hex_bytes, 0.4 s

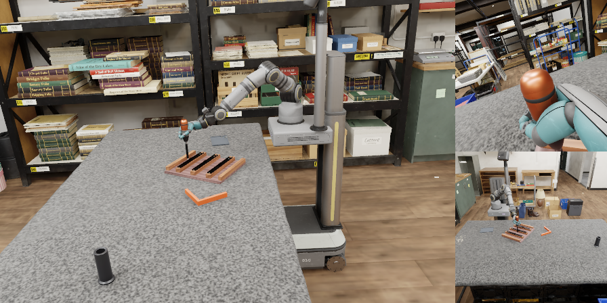R -251 568 1682, -47 46 -75, -84 1 54, 0, tips 12 33 102, 17 38 103, 3 35 101. Base. Camera 743, -2 36 93, 100 6 0

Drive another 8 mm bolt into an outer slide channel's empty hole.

7FC7FF8037F8815800FFF800800800800800800800800800800800800
